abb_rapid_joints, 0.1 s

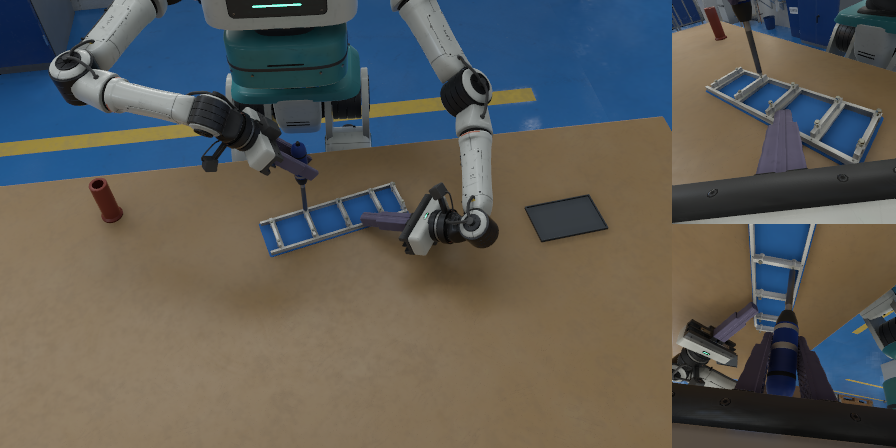R joints 83 28 -85 96 -67 65 131, 410 50 919, -22 60 -77, -94 -34 0, 30. L joints 51 30 -52 41 -63 106 -114, 446 170 787, -45 -80 -40, -87 49 0, 0. Torso joints 312. Base. Camera 1350 150 1920, -62 -3 -78, 1 100 -5
T_ROB_R: MoveAbsJ [83.4,28.4,-84.6,95.8,-67.1,64.9,131.3], vmax, fine, tool0;
T_ROB_R: g_MoveTo 30.3;
T_ROB_L: MoveAbsJ [51.4,29.9,-51.5,41.2,-63.4,105.9,-114.1], vmax, fine, tool0;
T_ROB_L: g_MoveTo 0.0;
Set_torso [312.2];
Set_base [0.0,0.0,0.0];

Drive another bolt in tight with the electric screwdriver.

T_ROB_R: MoveAbsJ [83.3,28.4,-84.6,95.8,-67.1,64.9,131.3], vmax, fine, tool0;
T_ROB_R: g_MoveTo 0.0;
T_ROB_L: MoveAbsJ [51.2,30.0,-51.8,41.3,-63.9,105.4,-114.1], vmax, fine, tool0;
T_ROB_L: g_MoveTo 0.1;
Set_base [-0.1,-0.2,0.0];
